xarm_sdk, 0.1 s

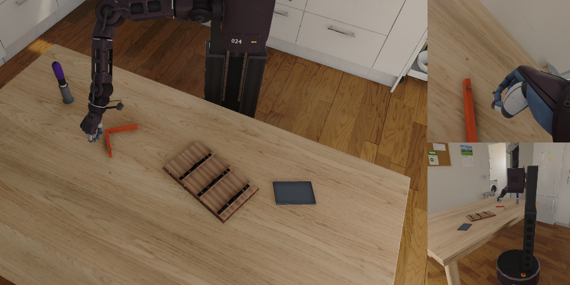R 338 -543 60, -1 0 -100, 89 -46 0, 0, tips 15 34 91, 16 44 92, 6 37 53, -8 36 47, -18 35 43. Base. Camera 1238 -165 1208, -62 5 -79, 0 100 6
arm.set_servo_cartesian([337.9, -543.3, 60.4, -179.8, 0.2, 62.8])
arm.set_gripper_position(0)
arm.move_thumb(14.8, 34.1, 90.7)
arm.move_index(15.8, 44.0, 91.7)
arm.move_middle(5.9, 37.3, 53.0)
arm.move_ring(-8.2, 35.8, 47.1)
arm.move_little(-17.9, 35.1, 42.6)
base.move(0.0, 0.0, 0.0)

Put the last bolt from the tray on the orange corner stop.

arm.set_servo_cartesian([332.6, -530.1, 56.5, -180.0, 0.0, 78.5])
arm.set_gripper_position(1)
arm.move_thumb(14.9, 37.2, 88.8)
arm.move_index(16.8, 38.0, 86.8)
arm.move_middle(5.8, 37.3, 52.9)
arm.move_ring(-8.2, 35.9, 47.0)
arm.move_little(-18.1, 35.1, 43.4)
base.move(0.0, -0.1, 0.0)
